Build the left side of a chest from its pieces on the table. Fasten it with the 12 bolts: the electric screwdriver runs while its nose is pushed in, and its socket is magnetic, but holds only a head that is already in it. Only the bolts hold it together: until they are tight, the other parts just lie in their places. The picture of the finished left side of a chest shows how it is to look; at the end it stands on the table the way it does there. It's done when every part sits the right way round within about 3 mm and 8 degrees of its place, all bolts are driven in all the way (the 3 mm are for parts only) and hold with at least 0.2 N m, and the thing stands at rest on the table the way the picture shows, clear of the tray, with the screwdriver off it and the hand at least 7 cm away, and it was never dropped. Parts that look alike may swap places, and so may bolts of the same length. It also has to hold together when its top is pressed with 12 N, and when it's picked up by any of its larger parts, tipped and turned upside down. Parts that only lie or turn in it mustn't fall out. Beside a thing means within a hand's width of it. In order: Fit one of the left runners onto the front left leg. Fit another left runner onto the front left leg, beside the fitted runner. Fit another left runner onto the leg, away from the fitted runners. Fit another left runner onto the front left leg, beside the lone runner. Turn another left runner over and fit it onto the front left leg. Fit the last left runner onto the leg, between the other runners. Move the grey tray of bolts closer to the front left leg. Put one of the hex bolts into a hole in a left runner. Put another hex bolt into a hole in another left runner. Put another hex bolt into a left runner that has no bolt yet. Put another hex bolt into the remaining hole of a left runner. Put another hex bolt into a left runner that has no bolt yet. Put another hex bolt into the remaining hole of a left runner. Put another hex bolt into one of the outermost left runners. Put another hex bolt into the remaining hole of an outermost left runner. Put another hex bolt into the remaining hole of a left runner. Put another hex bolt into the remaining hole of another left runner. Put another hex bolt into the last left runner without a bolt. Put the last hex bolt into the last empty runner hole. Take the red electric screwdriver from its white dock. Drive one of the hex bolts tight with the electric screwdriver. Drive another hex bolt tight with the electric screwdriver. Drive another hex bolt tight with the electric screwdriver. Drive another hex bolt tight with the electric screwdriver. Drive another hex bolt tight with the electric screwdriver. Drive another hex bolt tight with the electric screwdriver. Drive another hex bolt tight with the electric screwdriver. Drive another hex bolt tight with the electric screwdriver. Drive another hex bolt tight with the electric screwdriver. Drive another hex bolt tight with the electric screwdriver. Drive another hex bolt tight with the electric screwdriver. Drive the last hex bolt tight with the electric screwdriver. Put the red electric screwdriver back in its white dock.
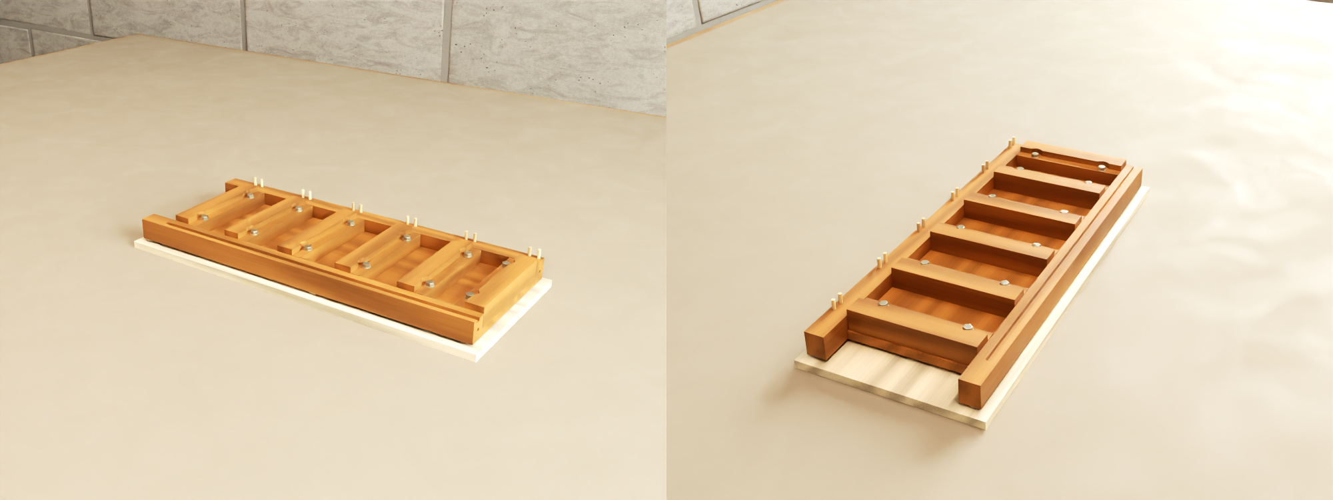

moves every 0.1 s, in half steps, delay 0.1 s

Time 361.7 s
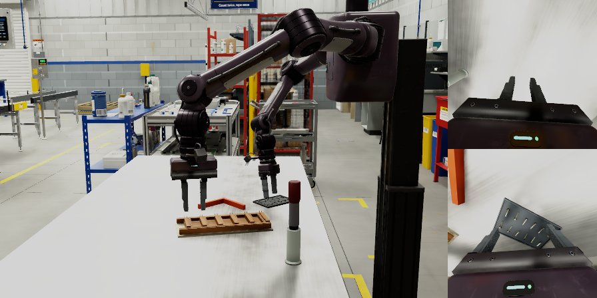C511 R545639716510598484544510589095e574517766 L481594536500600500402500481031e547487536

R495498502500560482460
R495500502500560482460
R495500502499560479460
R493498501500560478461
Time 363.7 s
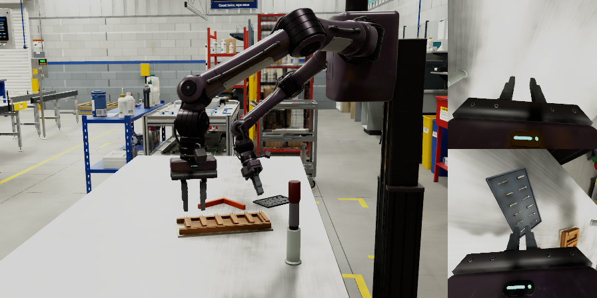C511 R536637717529582451523444420012e571531755 L481594536500600500402500481031e547487536

R496498500509548462500e467506468
R494498499509548462500e459498465
R491496500512548461500e456498458
R495496502513546460500e455500451
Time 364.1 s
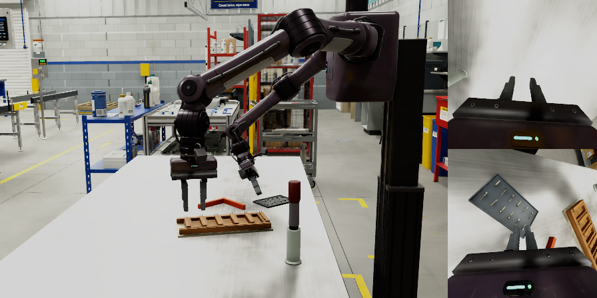C511 R533637717533576444469453417012e565532749 L481594536500600500402500481031e547487536

R497498501513542460500e456506445
R496500500511540463500e459510438
R496502500509534469500e468510442
R497502501508526475500
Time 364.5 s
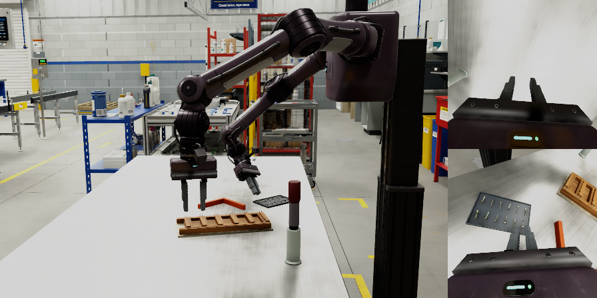C511 R532637717536571439431476431012e556533739 L481594536500600500402500481031e547487536

R500502500506516483500
R503502499503510490500
R504502500
hold
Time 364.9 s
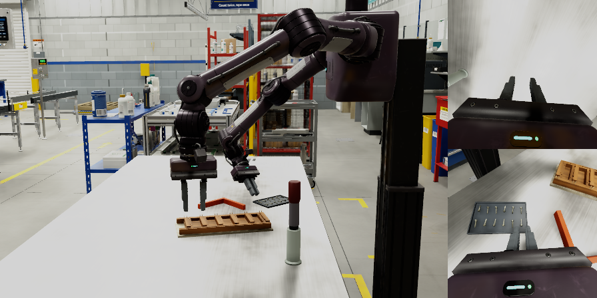C511 R530638717537568437420489442012e553535731 L481595535500600500402500481031e547487536

hold
hold
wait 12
R505498498
R511500492501500498500
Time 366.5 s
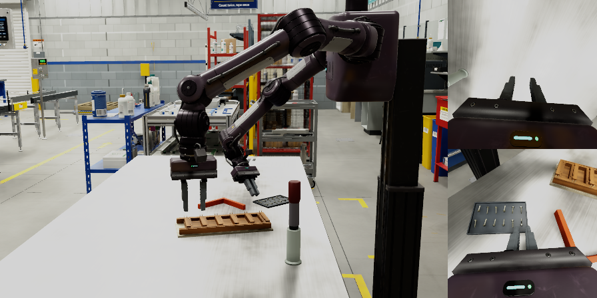C511 R530639717537568436419490442012e553535731 L481594536500600500402500481031e547487536

R516502486504500497500
R521506479504502497500
R522510477502502496500e506506505
R520512483
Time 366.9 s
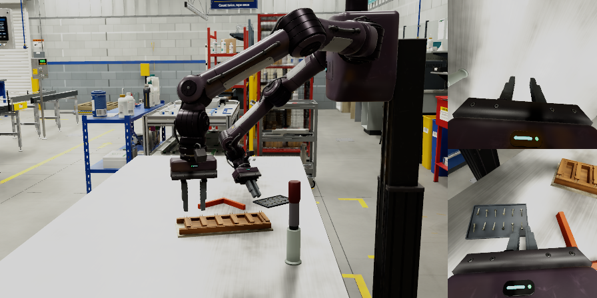C511 R533640714538568437419492442012e554536731 L481594535500600500402500481031e547487536

R512510490
R507508495502500501500
R505504498
R505502498
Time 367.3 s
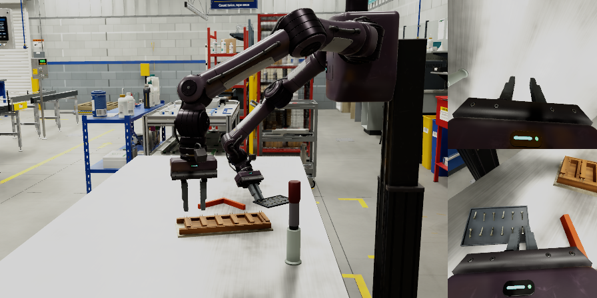C511 R535642712539568438419493442011e555537731 L481594536500600500402500481031e547487536

R505502498500500500489
hold
hold
hold
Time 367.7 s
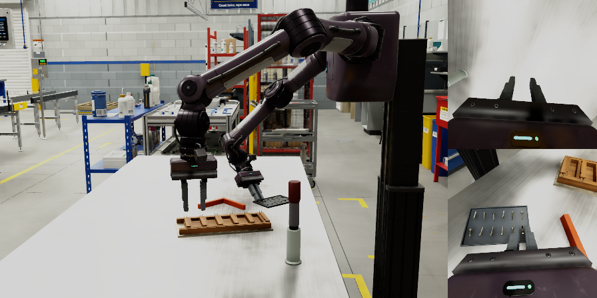C511 R535643712538568438419493442011e555538731 L481594535500600500402500481031e547487536

hold
hold
hold
hold
hold
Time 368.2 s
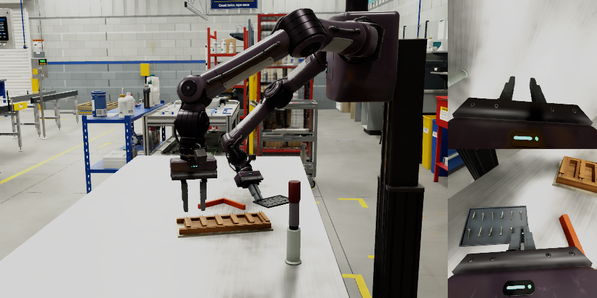C511 R534643711538568437419493443006e555538731 L481595535500600500402500481031e547487536

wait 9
R509498500
R509494500e500494509
R510488498
R506482492501500503500e510486538
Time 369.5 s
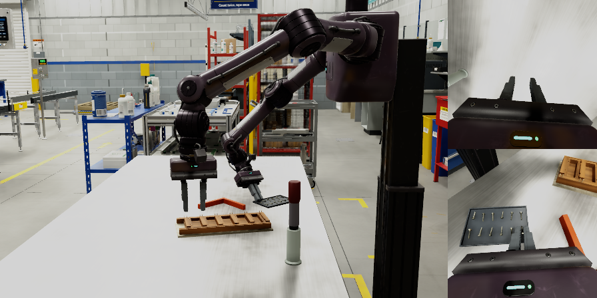C511 R534642711538568438419493442006e555537732 L481595535500600500402500481031e547487536

R495478482502496510500
R483474472504494520500
R469474458507492530500
R457474448510488538500
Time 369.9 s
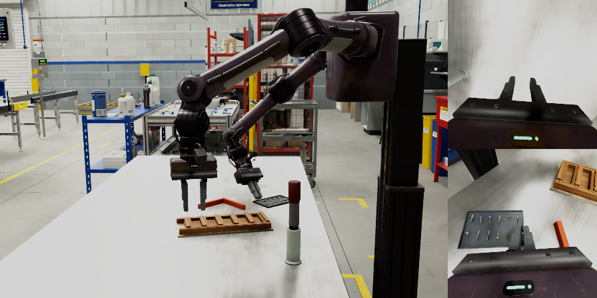C511 R533639708536571440420490441006e561533745 L481594536500600500402500481031e547487536

R450478433514484545500
R444484424516484550500
R440484422517484551500
R437486425517482551500
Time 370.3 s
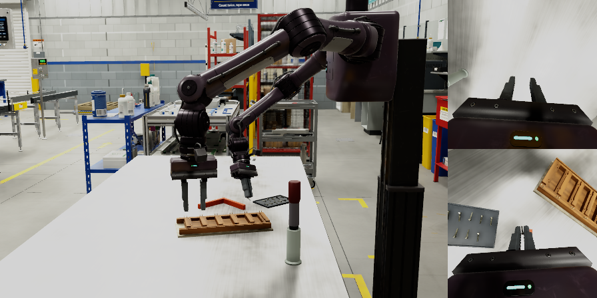C511 R521634694514587452435472429006e567531753 L481594536500600500402500481031e547487536

R436488422520480550500
R438492421524480547500e466508461
R440492422526480548500
R442492423528480547500
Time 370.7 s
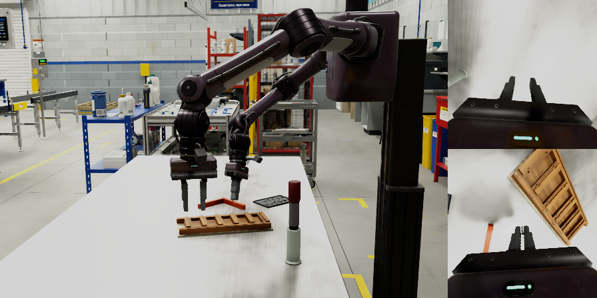C511 R506632676486593467459464416006e563532748 L481594536500600500402500481031e547487536

R443494425531480546500
R442498427532480544500e454508420
R450504433530482539500
R455506442526486533500
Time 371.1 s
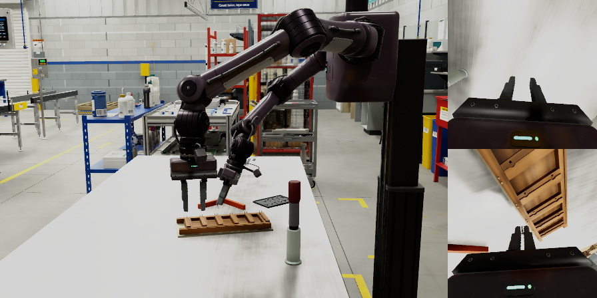C511 R492630659458589484483475405006e554535733 L481594535500600500402500481031e547487536

R466506457521488526500
R476506471515492519500
R488506488508496511500
R498506495
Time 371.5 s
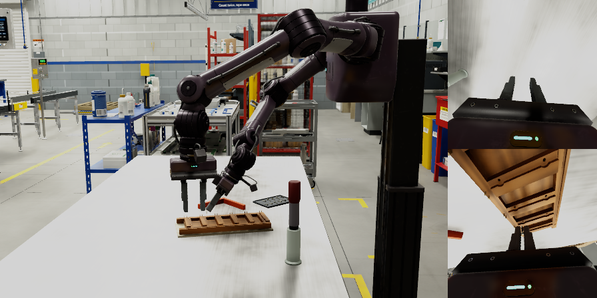C511 R484632648442581494495489401006e549536719 L481595535500600500402500481031e547487536

R500502500502498501500
R502500501
hold
hold
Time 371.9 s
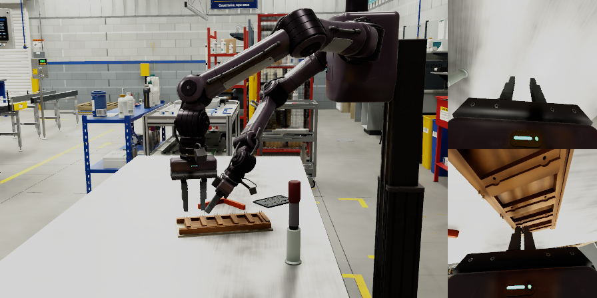C511 R483633647441580494497491400006e549537717 L481594536500600500402500481031e547487536

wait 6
R502502501
R504504502
R504506502
R504508502e498498486
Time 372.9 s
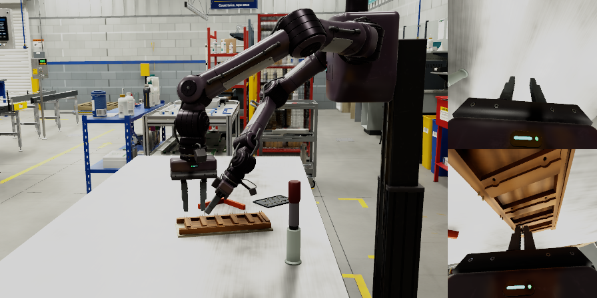C511 R483633647441580494497491400006e549537717 L481595535500600500402500481031e547487536

R504510500
R502508501
R501504503
R501500503
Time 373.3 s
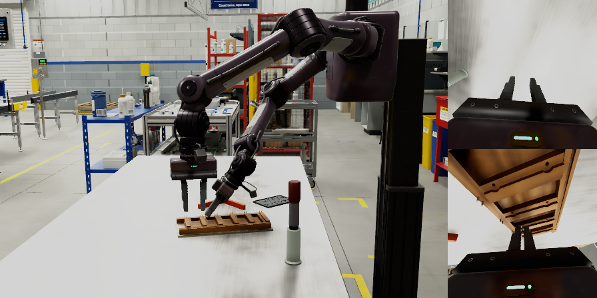C511 R483636647441580494497491400006e549537715 L481595535500600500402500481031e547487536

hold
R499500502
R500500500
R502500501
R502502501
R503504504
hold
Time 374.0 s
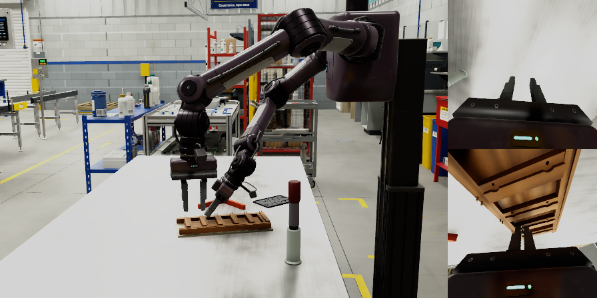C511 R483636647441580494497491400006e549537715 L481594536500600500402500481031e547487536

hold
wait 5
R501500503
R502496501
R501492503
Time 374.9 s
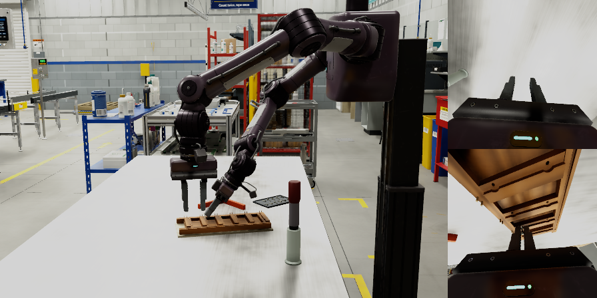C511 R483636647441580494497491400006e549537715 L481595535500600500402500481031e547487536

R499490502
R501492503
R503498504
R503504504
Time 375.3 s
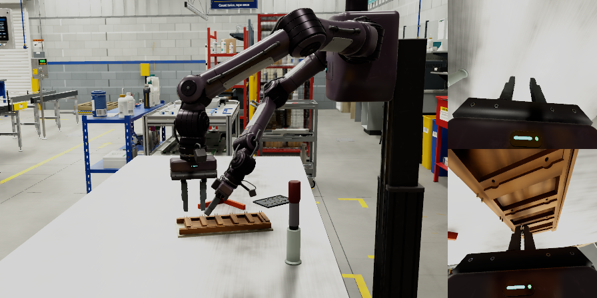C511 R483635647441580494497491400006e549537715 L481594535500600500402500481031e547487536

R501506503
R502504501
R503502499
hold
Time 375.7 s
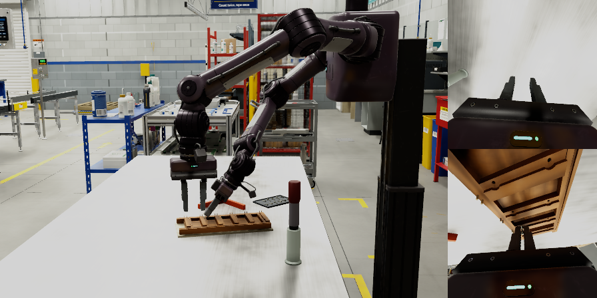C511 R483636648441580494497491400006e549537715 L481594535500600500402500481031e547487536

R505502503
hold
hold
R504504502
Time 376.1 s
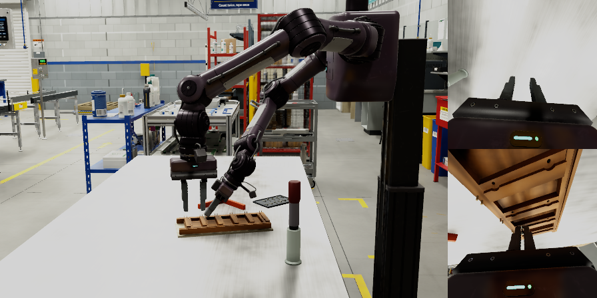C511 R483636648440580494497491400006e549537715 L481594535500600500402500481031e547487536

hold
hold
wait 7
R504498502
R504494500
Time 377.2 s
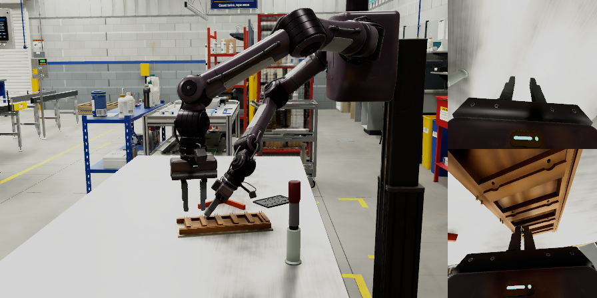C511 R483636647440580494497491400006e549537715 L481594535500600500402500481031e547487536

R504490502
R505488503
R505494503
R503502504
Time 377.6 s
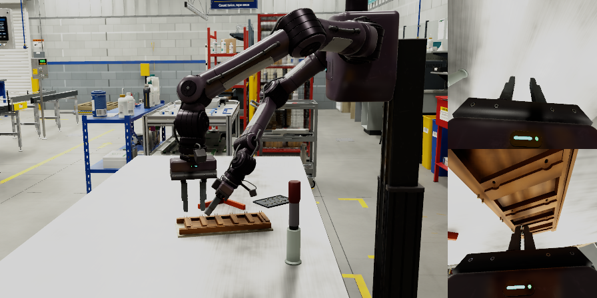C511 R484634647441580494497491400006e549537716 L481595535500600500402500481031e547487536

R502506501
R502508501
R501504503
R501500503
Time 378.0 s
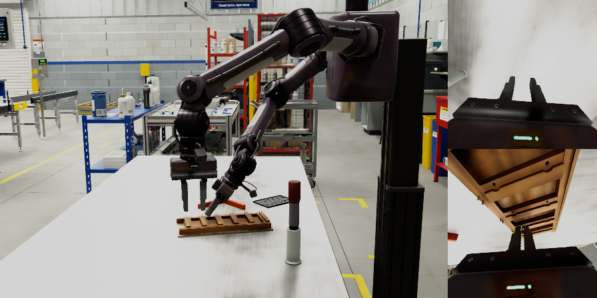C511 R484636647441580494497491400006e550537715 L481594535500600500402500481031e547487536

hold
R500500500
hold
R504498500
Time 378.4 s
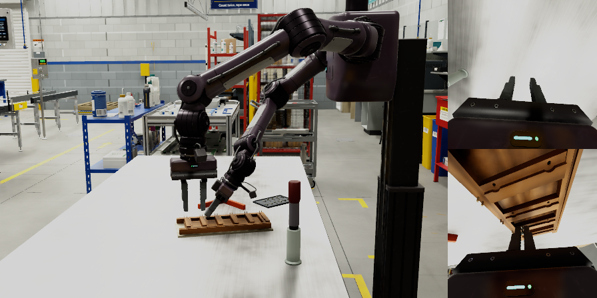C511 R483636647441580494497491400006e550538715 L481594536500600500402500481031e547487536

R504498502
R503500504
hold
hold
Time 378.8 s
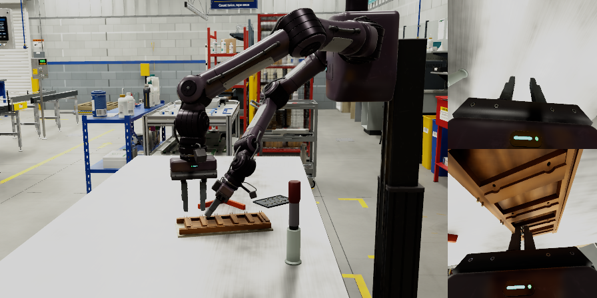C511 R483636647441580494497491400006e550538715 L481595535500600500402500481031e547487536

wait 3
R502500501
R502504501
R504506500
R504504502
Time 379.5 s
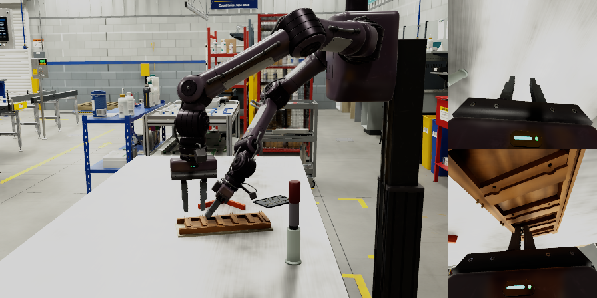C511 R483637648441580494497491400006e550538715 L481594535500600500402500481031e547487536

R504502502499500502515
R504500502499500502505
hold
hold
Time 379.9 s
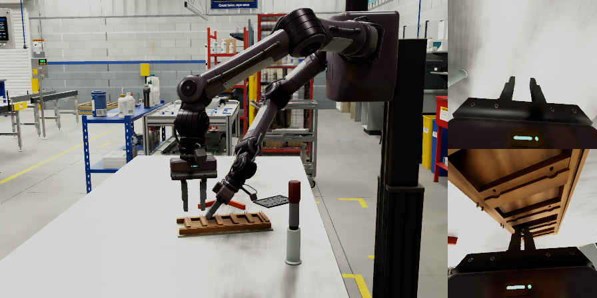C511 R484638648440580494497491400006e550538714 L481595535500600500402500481031e547487536

hold
hold
R501498503
hold
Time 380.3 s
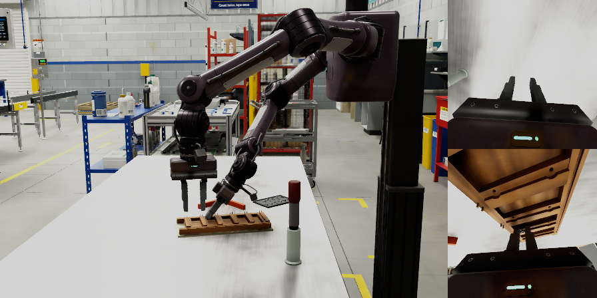C511 R484638648440580494497491400011e550538714 L481594535500600500402500481031e547487536

hold
hold
hold
hold
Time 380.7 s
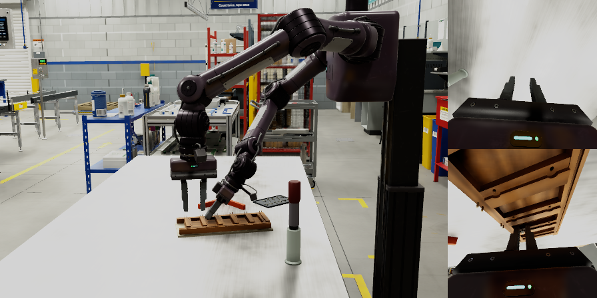C511 R484638648440580494497491400011e550538714 L481594535500600500402500481031e547487536

hold
hold
hold
hold
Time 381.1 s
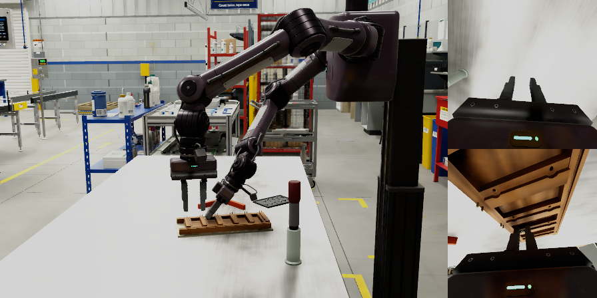C511 R484638648440580494497491400011e550538714 L481595535500600500402500481031e547487536

hold
hold
hold
hold
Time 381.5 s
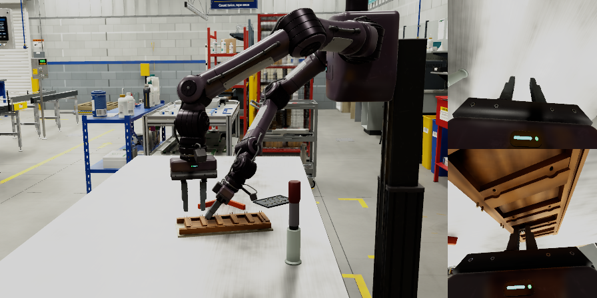C511 R484638648440580494497491400011e550538714 L481595535500600500402500481031e547487536

hold
hold
hold
hold
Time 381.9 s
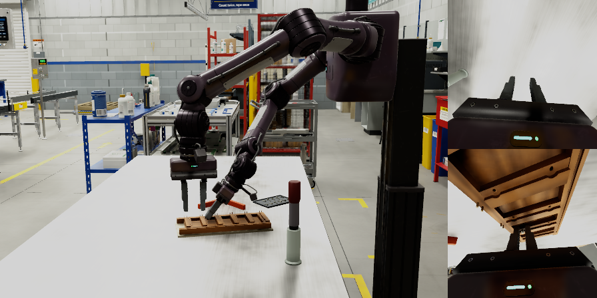C511 R484638648440580494497491400011e550538714 L481595535500600500402500481031e547487536

hold
hold
hold
hold
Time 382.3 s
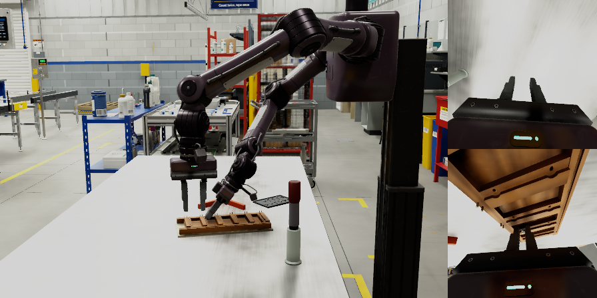C511 R484638648440580494497491400011e550538714 L481595535500600500402500481031e547487536

hold
hold
hold
hold
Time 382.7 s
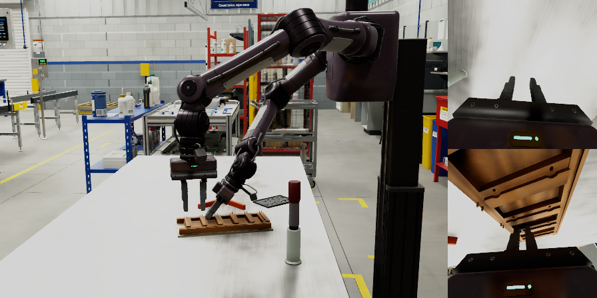C511 R484638648440580494497491400011e550538714 L481595535500600500402500481031e547487536

hold
hold
hold
hold
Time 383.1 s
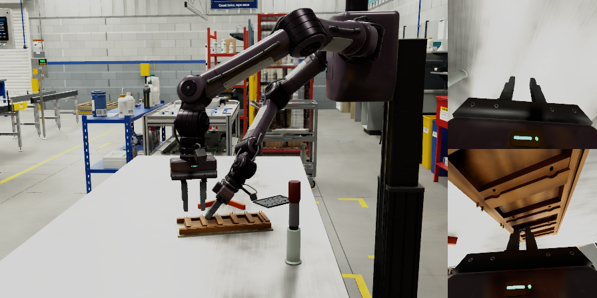C511 R484638648440580494497491400011e550538714 L481595535500600500402500481031e547487536

hold
hold
hold
hold
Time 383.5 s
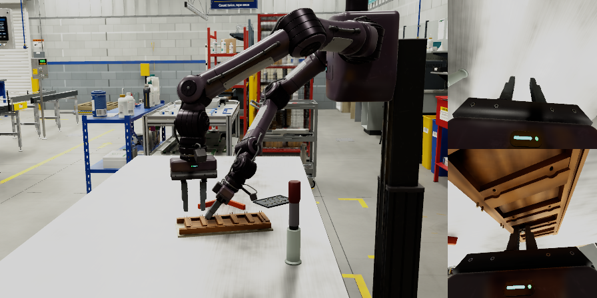C511 R484638648440580494497491400011e550538714 L481595535500600500402500481031e547487536

hold
hold
hold
hold
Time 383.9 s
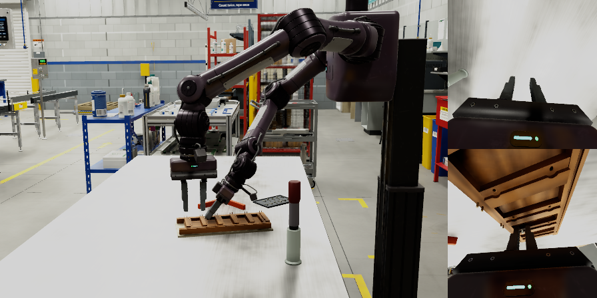C511 R484638648440580494497491400011e550538714 L481595535500600500402500481031e547487536

hold
hold
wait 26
R502496501
R501494503
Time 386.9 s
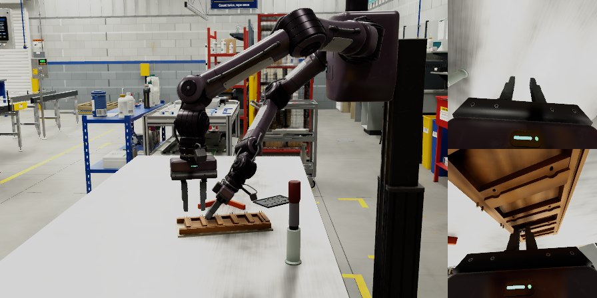C511 R484638648440580494497491400011e550538714 L481595535500600500402500481031e547487536

R501490503e492494498
R501484503
R505482507497502496500
R514480513495504493500
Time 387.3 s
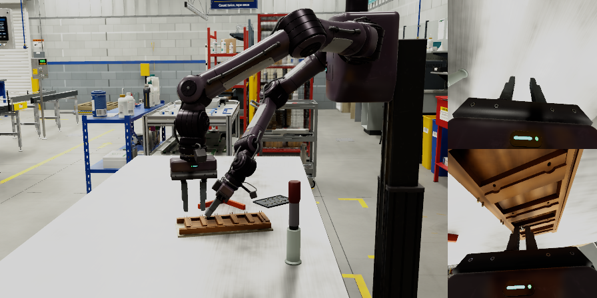C511 R484635648441580494497490401011e549537715 L481595535500600500402500481031e547487536

R523482527490506488500
R533484538483508480500
R544490551477510473500e522492569
R557494561472514466500
